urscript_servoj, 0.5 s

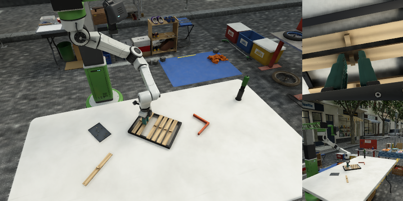R joints -102 59 110 84 -60 -70 -43, 604 309 40, 0 -1 -100, -77 64 -1, 24. Torso joints 560. Base. Camera 1448 168 1032, -72 16 -68, 24 97 -3
servoj([-1.7729, 1.0259, 1.9260, 1.4624, -1.0396, -1.2161, -0.7573])
rq_move(191)
set_torso([0.560])
set_base([0.000, 0.000, 0.0000])

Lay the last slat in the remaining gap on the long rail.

servoj([-1.7566, 1.0416, 1.9068, 1.5273, -1.0386, -1.2635, -0.8170])
